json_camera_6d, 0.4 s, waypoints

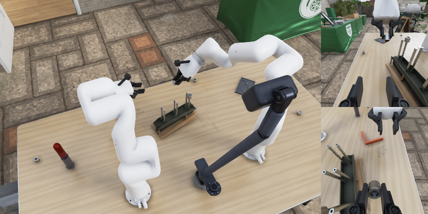R 99 -153 1399, -64 64 42, -35 -73 59, 23. L -121 -106 1408, 90 -11 43, 36 74 -57, 42. Camera 1256, -2 -61 -80
{"right": {"position": [0.099, -0.153, 1.399], "rotation": [-0.686, -0.226, -0.691, -0.351, -0.730, 0.587], "gripper": 0.023}, "left": {"position": [-0.121, -0.106, 1.408], "rotation": [0.251, -0.666, -0.703, 0.360, 0.738, -0.570], "gripper": 0.042}}

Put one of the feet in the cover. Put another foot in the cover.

{"right": {"position": [0.112, -0.147, 1.375], "rotation": [-0.954, 0.006, -0.300, -0.196, -0.770, 0.608], "gripper": 0.000}, "left": {"position": [-0.214, -0.073, 1.400], "rotation": [0.645, -0.634, -0.427, 0.349, 0.742, -0.573], "gripper": 0.042}}
